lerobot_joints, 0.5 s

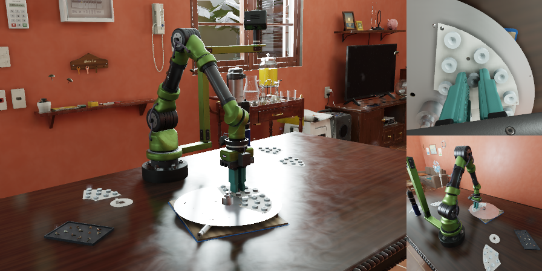R joints -4 24 2 119 -13 43 -1, 359 33 800, 1 0 -100, 6 100 0, 16. Camera 1256 -786 1228, -77 60 -21, 62 79 -3
{"j1.pos": -4.0, "j2.pos": 23.9, "j3.pos": 1.5, "j4.pos": 119.0, "j5.pos": -12.7, "j6.pos": 43.2, "j7.pos": -1.1, "grip.pos": 17}

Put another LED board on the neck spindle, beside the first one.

{"j1.pos": -4.0, "j2.pos": 24.8, "j3.pos": 1.5, "j4.pos": 119.2, "j5.pos": -12.4, "j6.pos": 41.9, "j7.pos": -0.7, "grip.pos": 0}
